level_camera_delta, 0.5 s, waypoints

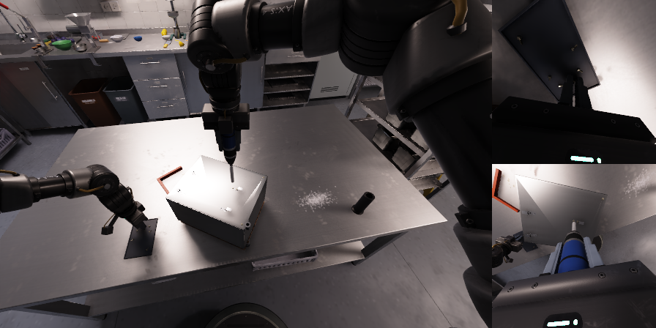R -47 351 398, 0 100 0, 100 0 1, 37. L -421 721 335, 0 100 -1, -85 1 53, 6. Base. Camera 1496, 0 73 68, 100 0 0

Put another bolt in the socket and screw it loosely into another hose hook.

R500499500500500500463 L502488487500500500496 B500500500
